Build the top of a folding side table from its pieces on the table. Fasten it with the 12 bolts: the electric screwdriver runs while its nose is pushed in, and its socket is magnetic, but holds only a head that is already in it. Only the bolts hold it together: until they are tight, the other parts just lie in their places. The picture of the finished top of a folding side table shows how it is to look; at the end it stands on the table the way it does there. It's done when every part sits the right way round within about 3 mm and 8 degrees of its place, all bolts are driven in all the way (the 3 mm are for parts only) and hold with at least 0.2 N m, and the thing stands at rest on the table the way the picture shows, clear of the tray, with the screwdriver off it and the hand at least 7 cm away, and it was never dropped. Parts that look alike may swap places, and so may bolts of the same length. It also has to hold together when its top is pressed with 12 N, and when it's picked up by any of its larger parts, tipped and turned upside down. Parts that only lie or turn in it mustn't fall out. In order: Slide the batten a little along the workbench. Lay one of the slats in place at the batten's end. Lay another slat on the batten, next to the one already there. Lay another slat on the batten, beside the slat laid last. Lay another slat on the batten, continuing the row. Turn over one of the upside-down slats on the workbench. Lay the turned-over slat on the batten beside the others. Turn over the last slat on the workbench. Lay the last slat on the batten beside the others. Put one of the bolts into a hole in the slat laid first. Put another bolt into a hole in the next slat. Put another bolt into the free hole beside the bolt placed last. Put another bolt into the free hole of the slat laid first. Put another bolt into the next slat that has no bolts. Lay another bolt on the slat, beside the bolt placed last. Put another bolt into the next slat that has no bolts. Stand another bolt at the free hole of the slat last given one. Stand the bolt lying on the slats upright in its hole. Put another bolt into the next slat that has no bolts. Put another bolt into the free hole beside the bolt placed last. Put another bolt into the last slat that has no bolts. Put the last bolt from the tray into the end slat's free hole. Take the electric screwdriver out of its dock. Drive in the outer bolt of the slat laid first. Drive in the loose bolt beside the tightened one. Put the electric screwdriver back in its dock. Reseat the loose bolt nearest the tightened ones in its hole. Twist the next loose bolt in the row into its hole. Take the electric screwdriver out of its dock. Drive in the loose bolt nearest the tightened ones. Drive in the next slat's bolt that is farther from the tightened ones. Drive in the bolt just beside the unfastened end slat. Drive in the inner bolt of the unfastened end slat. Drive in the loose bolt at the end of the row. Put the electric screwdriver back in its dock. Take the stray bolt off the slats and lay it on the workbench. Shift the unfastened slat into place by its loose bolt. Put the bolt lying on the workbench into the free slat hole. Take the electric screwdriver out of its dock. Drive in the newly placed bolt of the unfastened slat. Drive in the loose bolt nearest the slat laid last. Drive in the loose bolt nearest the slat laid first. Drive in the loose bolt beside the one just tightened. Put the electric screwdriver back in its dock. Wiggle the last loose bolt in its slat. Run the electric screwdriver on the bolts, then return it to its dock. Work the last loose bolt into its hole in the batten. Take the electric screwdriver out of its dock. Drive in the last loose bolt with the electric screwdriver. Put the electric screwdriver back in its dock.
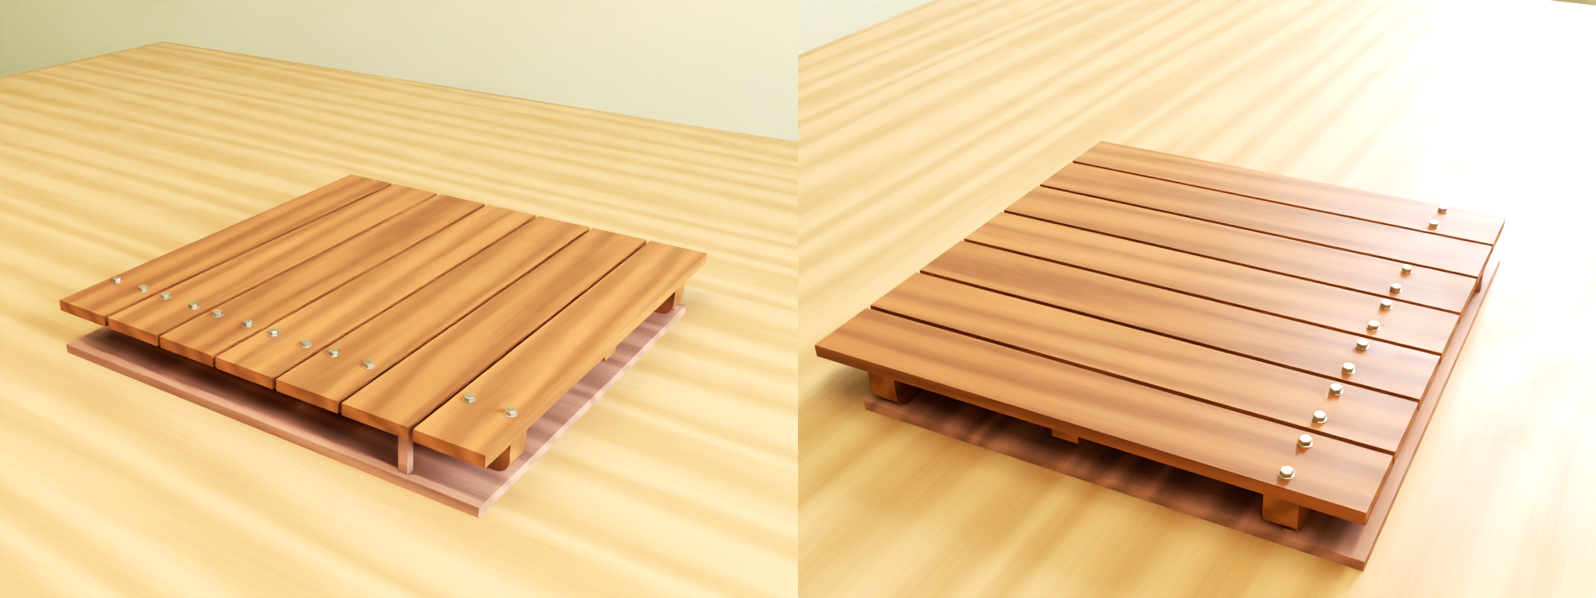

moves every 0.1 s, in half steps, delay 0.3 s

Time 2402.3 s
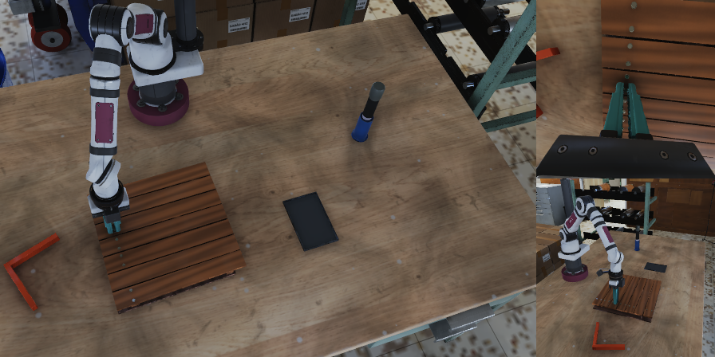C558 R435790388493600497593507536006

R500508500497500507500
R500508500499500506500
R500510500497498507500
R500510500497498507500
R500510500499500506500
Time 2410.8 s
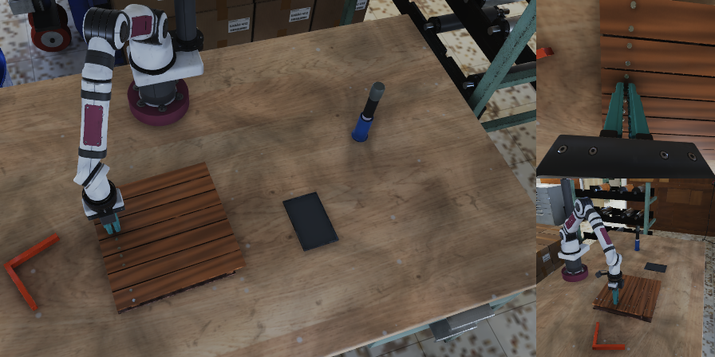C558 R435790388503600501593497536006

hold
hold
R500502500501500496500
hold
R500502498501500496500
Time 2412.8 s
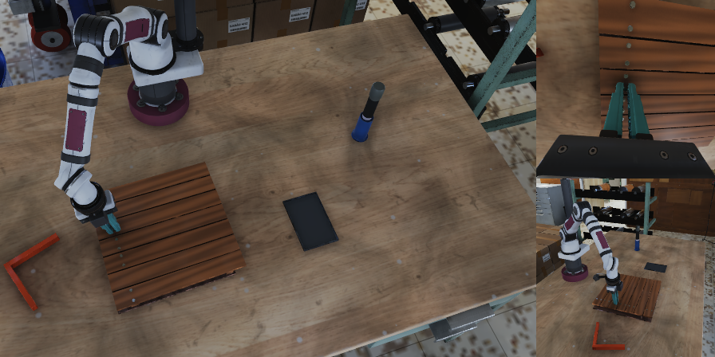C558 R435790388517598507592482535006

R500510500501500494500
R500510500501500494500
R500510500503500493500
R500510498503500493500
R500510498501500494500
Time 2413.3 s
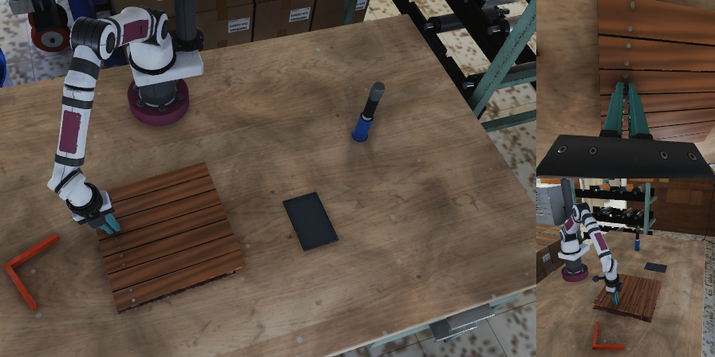C558 R435789388522597509591477535006

R500510498501500494500
R500510498501500494500
R500510498501500496500
hold
hold
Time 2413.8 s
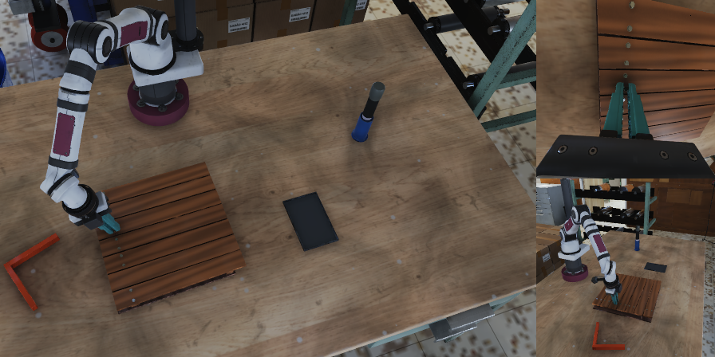C558 R435789388527596511589471534006

hold
hold
hold
hold
R498508500
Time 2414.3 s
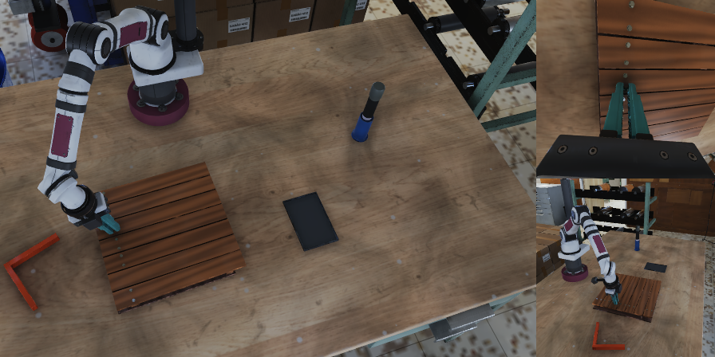C558 R435789388528595511589470534006

R498506500
R498504500
R498502500
R498500500
hold
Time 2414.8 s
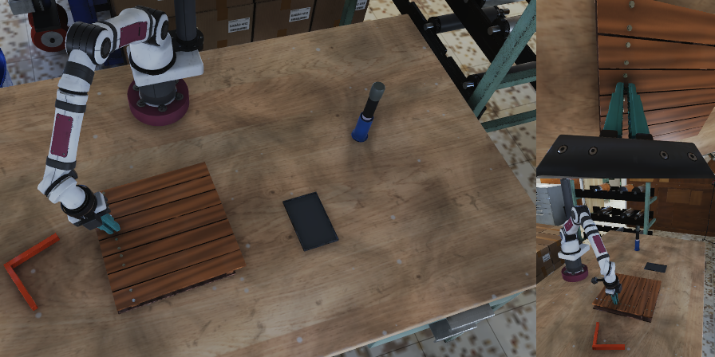C558 R435789388528595511589470534006

hold
hold
hold
R500500500500500500515
R500500500500500500505
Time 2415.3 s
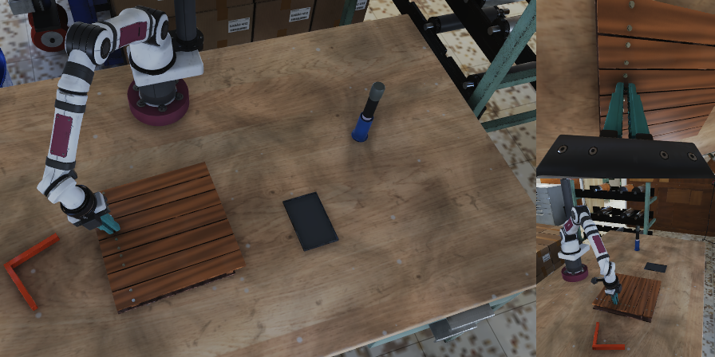C558 R435789388528595511589470534006

hold
hold
hold
hold
hold
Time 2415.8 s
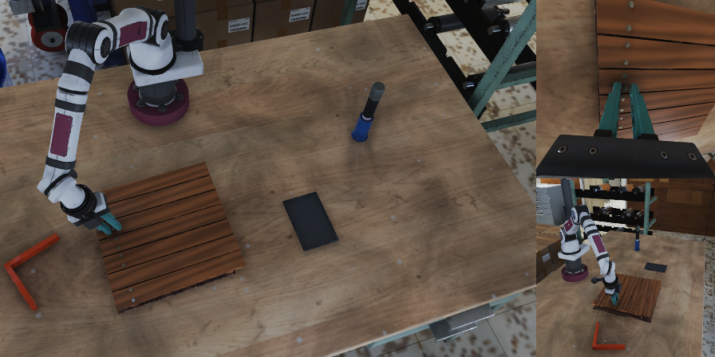C558 R435789388528595511589470534011

hold
hold
hold
hold
hold
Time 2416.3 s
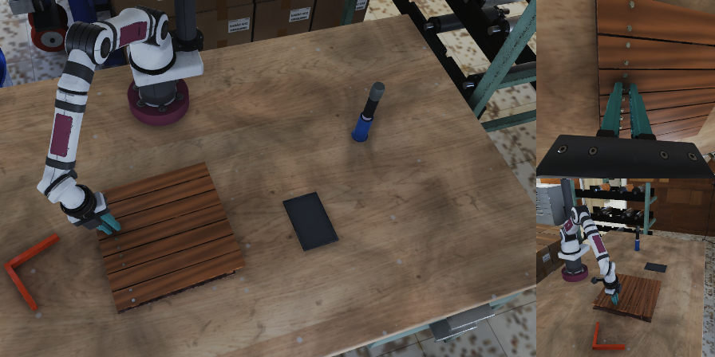C558 R435789388528595511589470534011

hold
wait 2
R500500500500500502500
R500500498497500507500
R500498498494500513500
R500498500493500518500
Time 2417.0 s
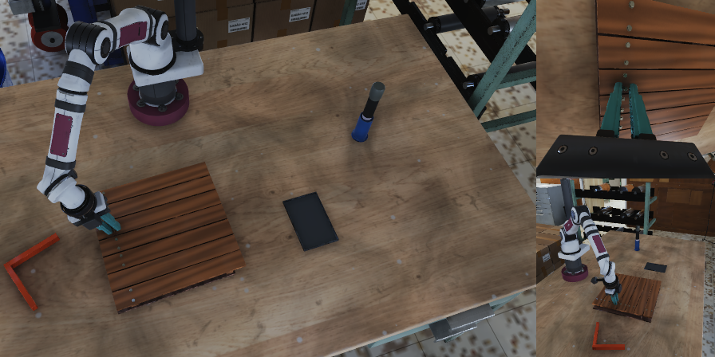C558 R435789388527596511589470534011

R500500500494500521500
R500500500492500522500
R500500500493500518500
hold
hold
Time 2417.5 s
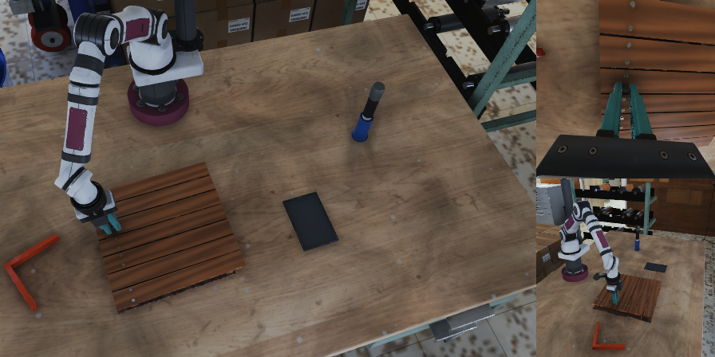C558 R435789388511599504593488536011

R500500500500500502500
hold
R500500500500500500500
hold
hold
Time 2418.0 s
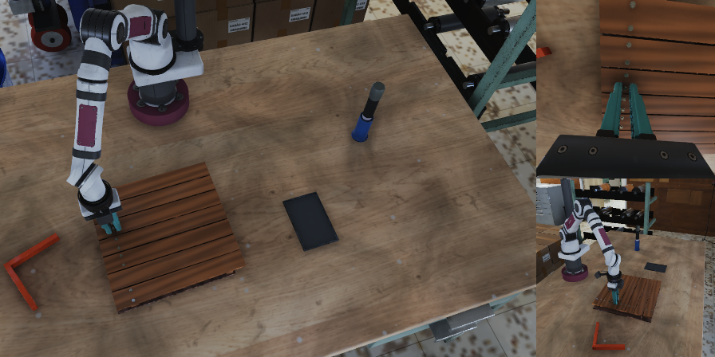C558 R435789388507600503593493536011

R500502500499500504500
R500502500497500507500
R500502500497500507500
R500502500499500504500
R500502500
